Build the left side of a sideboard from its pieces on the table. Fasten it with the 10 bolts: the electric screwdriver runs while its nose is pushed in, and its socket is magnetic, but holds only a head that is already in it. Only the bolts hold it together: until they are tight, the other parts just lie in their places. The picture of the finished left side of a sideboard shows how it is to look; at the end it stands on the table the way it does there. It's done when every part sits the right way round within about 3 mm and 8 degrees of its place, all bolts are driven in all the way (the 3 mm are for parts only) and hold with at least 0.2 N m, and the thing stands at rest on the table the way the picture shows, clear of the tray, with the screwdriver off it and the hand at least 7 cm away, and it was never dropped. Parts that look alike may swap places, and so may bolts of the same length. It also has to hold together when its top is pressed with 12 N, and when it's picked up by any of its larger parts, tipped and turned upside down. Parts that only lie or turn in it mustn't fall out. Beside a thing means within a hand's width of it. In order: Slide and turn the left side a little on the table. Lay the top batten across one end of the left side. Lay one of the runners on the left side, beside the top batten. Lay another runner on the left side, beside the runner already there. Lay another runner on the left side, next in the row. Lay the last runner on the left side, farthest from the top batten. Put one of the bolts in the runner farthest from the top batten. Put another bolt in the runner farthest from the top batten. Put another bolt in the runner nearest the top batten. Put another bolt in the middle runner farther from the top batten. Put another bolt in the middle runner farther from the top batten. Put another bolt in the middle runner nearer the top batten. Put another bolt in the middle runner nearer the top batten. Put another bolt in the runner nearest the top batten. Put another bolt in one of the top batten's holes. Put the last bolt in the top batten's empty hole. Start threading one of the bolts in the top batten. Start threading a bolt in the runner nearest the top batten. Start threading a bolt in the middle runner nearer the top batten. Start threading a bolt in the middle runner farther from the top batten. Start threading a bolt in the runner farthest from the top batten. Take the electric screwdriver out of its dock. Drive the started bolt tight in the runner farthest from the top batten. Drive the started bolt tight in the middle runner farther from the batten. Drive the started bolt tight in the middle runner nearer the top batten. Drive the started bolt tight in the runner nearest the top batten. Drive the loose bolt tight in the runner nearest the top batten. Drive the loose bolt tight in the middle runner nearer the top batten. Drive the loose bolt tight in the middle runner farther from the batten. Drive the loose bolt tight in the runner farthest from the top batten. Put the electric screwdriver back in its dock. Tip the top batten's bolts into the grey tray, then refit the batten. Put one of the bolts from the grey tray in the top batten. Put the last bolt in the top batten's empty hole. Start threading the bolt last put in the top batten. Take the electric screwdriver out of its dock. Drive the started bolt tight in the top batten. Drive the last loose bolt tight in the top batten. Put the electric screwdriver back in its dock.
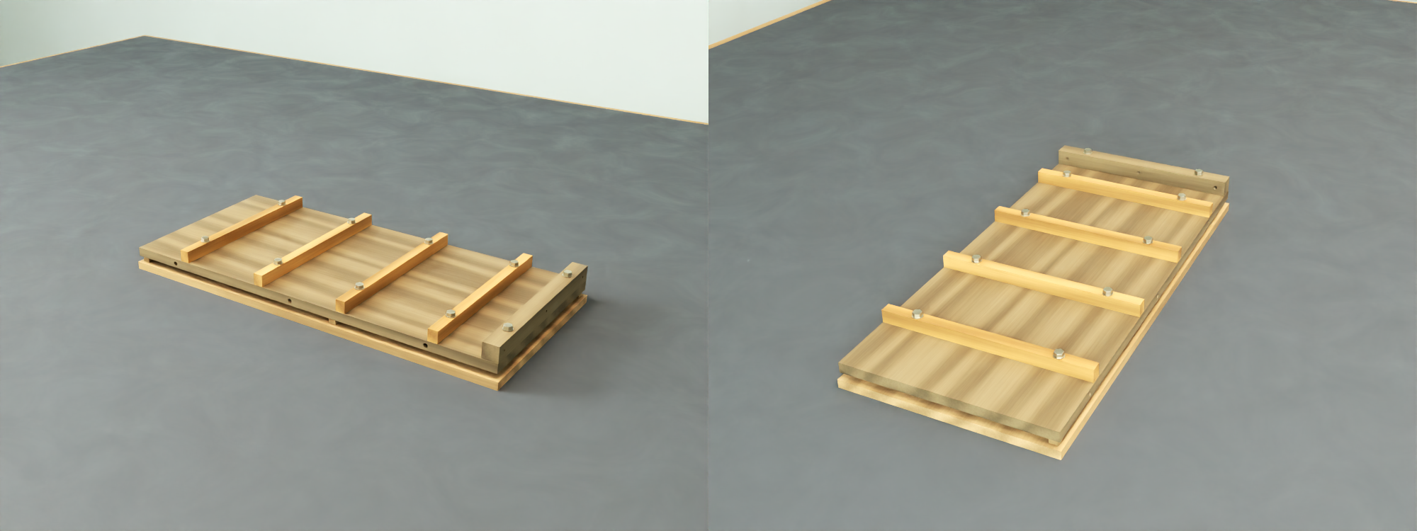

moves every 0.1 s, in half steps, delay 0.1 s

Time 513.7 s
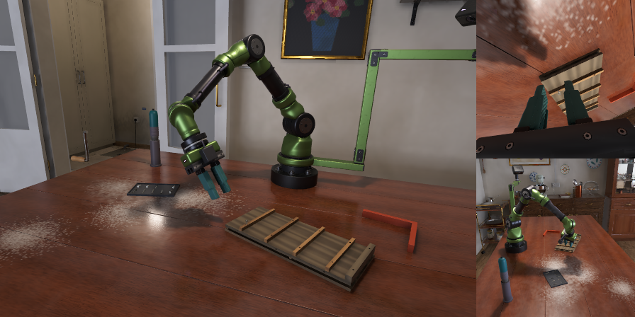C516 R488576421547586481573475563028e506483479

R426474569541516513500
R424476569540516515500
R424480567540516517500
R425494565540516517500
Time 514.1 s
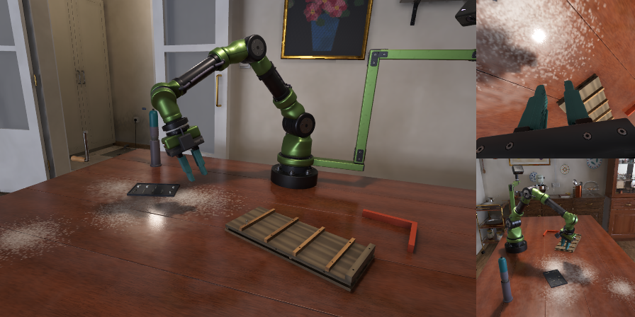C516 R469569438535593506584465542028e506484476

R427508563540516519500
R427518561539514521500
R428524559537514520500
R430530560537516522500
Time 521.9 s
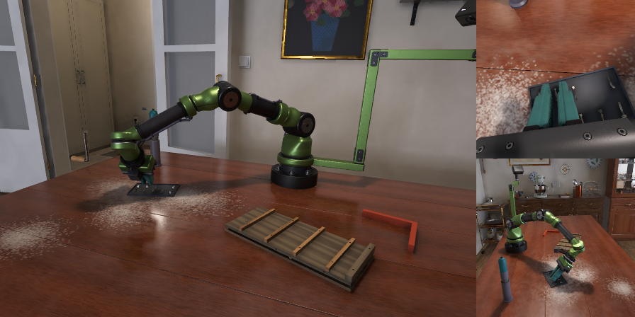C516 R426590476505574567600500492013e490517463

R500510500
R500508502
R500506500500500500487
R500504500
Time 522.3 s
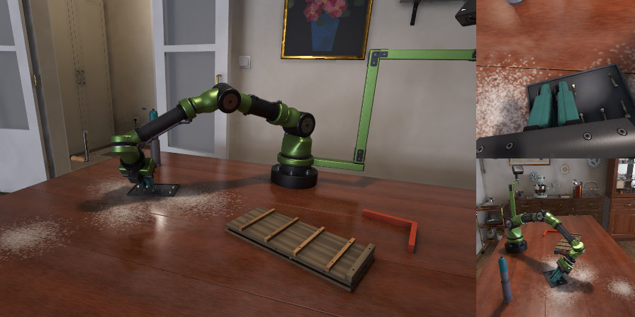C516 R426592475505574567600501492013e489518463

hold
hold
hold
hold
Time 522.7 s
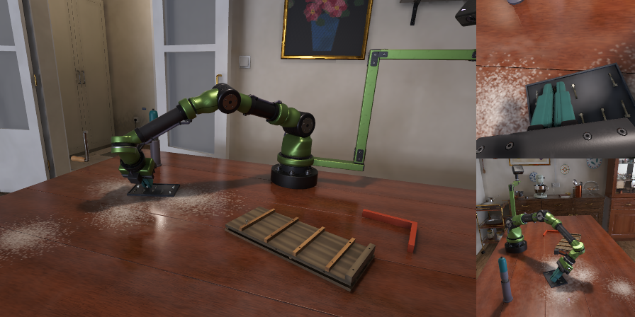C516 R426592475505574567600500492006e489518463

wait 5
Re506504489
hold
hold
hold
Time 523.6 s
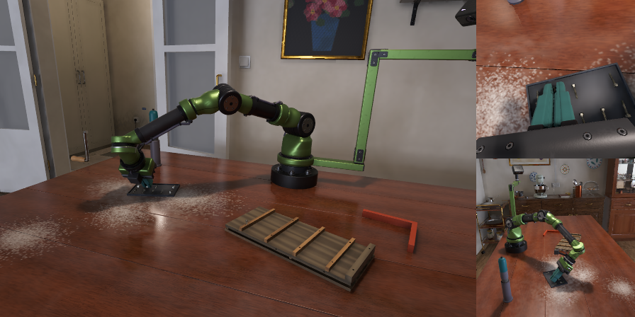C516 R426592475505574567600500492006e490519461

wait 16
R500502500
R500498500
R507488497498498498500
R515474492495498495500
R529470482487496490500
R549470471482492485500
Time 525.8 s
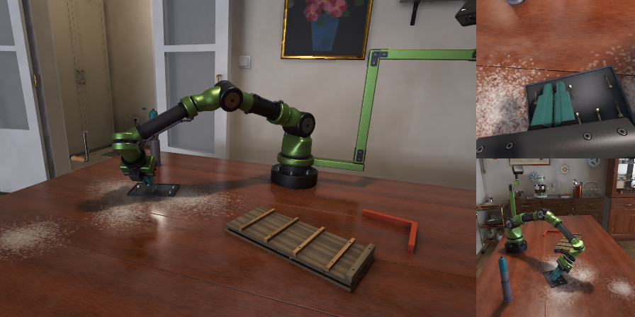C516 R428589474506576565600498494006e492512462

R569470461475490480500
R582472455470488475500
R587476453466488472500
R589478454466486474500
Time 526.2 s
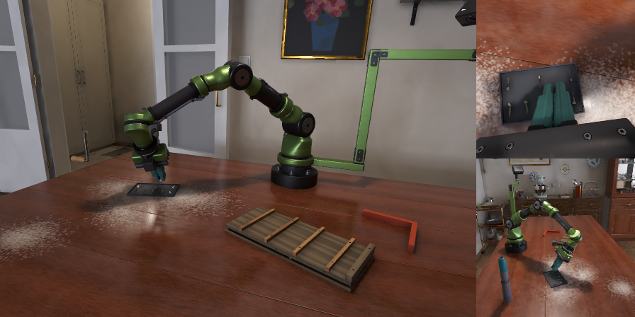C516 R444583465514586549598481505006e500496466

R591480452466486474500
R591480450463484476500
R589482452463484478500
R589486454463484478500
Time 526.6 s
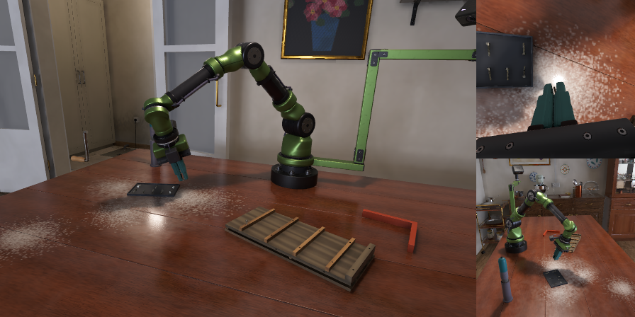C516 R464578455525593527592468524006e508484474

R588492456461484479500
R589496454460486481500
R589500452460486481500
R591506450460484483500
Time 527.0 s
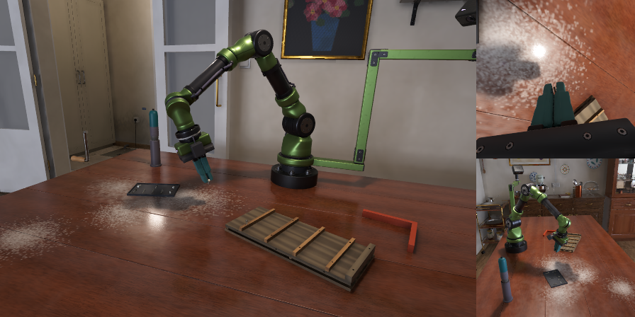C516 R481577446536593507584465542006e512479479

R593508448460484485500
R591508450459486487500
R587508453459486489500
R584506455459486491500
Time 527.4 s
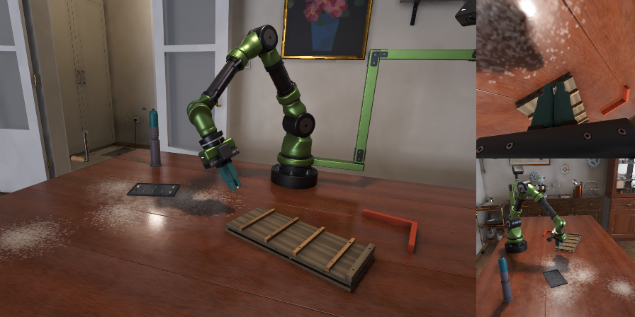C516 R502578435547587484574472561006e516475484

R573508459463490492500
R558514469471492493500
R538520480481494495500
R520522489488498498500
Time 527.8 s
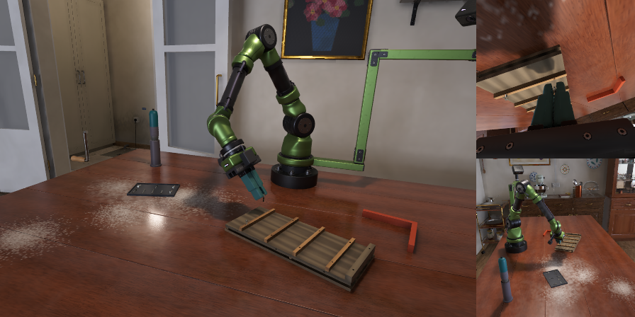C516 R519581425555576465566487574006e513476485

R509518495
R502512498
R500508500
R500504500
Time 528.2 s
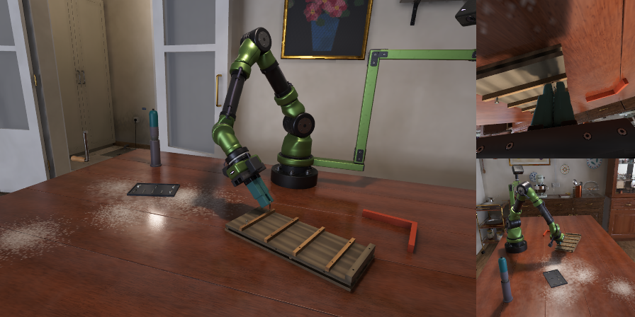C516 R521585424555574462565489575006e511478485

hold
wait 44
R498500502
R498504502
R500506500
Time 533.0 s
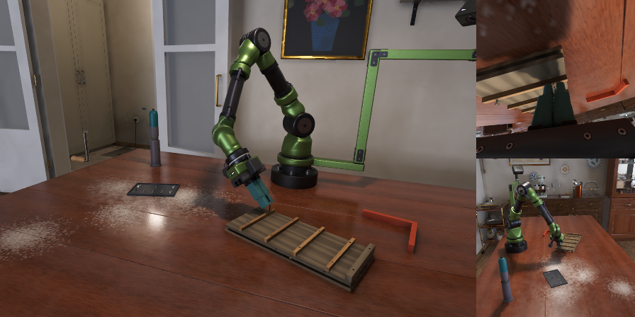C516 R521585425555575463565489575006e510478485

R500506500
R500506500500498500500
R500504500
R500502500
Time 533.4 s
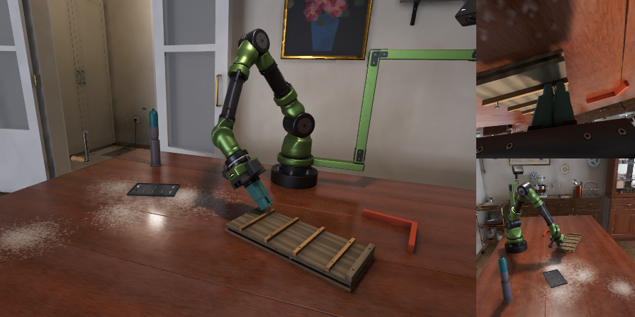C516 R521586425556574463565489575006e509479484

hold
hold
R500502500
R500506500500500500515
R500506500500500500505
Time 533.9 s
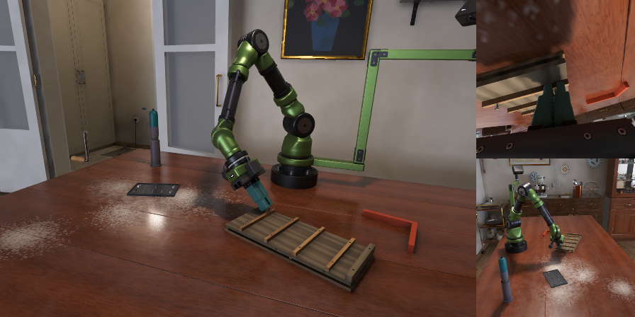C516 R521587425555575463565489575006e509480484

hold
hold
hold
hold
